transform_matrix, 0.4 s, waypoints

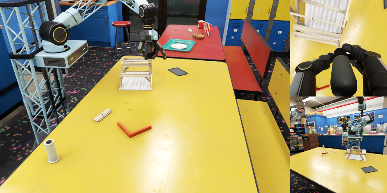R 657 43 245, 3 3 -100, 96 27 3, 25, tips 0 -22 175, 30 17 178, 0 27 178, -30 95 176. Base. Camera 826 -1326 729, -12 86 -49, 99 14 -1
matrix: -0.270 0.962 0.027 0.657 0.962 0.270 0.031 0.043 0.023 0.035 -0.999 0.245; gripper: 0.025; thumb: 0.000 -0.022 0.175; index: 0.030 0.017 0.178; middle: 0.000 0.027 0.178; ring: -0.030 0.095 0.176
base: 0.000 0.000 0.000

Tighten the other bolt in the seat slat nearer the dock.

matrix: -0.045 0.998 0.034 0.654 0.999 0.044 0.023 0.043 0.022 0.035 -0.999 0.246; gripper: 0.011; thumb: 0.000 0.002 0.164; index: 0.030 -0.004 0.168; middle: 0.000 0.006 0.170
